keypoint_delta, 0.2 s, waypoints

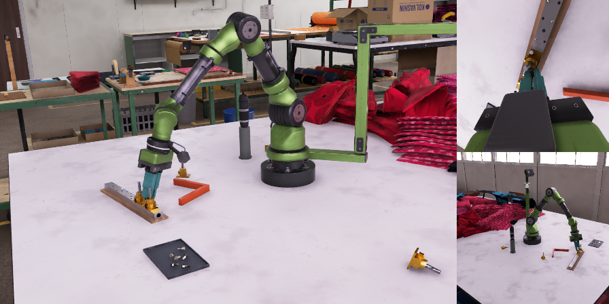R -237 488 1278, -28 96 -9, 38 19 90, 8. Camera 540, -1 29 96, 100 4 0

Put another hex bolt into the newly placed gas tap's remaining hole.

R500508500503502507497498493
